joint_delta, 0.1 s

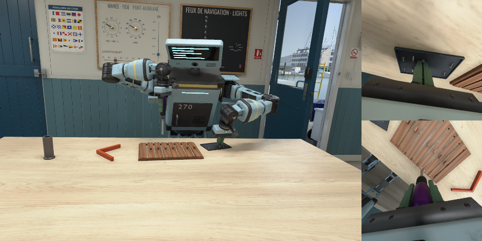R joints 148 51 -94 124 111 -94 13, 407 -209 963, 0 0 -100, 86 -50 0, 34. L joints 114 31 -91 100 104 -89 -100, 437 106 778, -37 -8 -93, 21 -98 0, 2. Torso joints 311. Base. Camera 1620 -242 1194, -97 11 -23, 10 99 4

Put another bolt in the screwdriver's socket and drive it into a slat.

R500492502499502501502466 L503500503499503496499498
